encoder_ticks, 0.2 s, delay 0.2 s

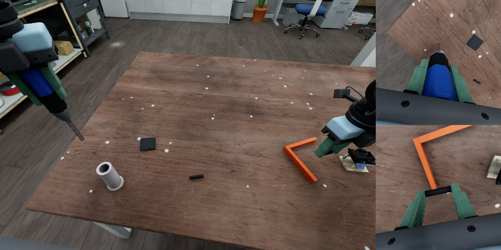R joints 120 59 -93 101 -90 87 20, 517 -337 869, 0 0 -100, 37 -93 0, 42. L joints 137 64 -82 112 -74 109 -93, 441 330 1048, 0 0 -100, 58 -81 0, 33. Torso joints 364. Base. Head 8 48. Camera 207 11 1263, 66 9 -74, 14 -99 0
3414,2716,992,3194,1019,3040,2274,42,3605,2771,1120,3317,1207,3285,990,33,364,0,0,2048,2138,2595

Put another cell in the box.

3396,2757,1019,3019,1044,3042,2212,32,3607,2770,1120,3317,1208,3286,990,0,364,0,0,2048,2138,2595
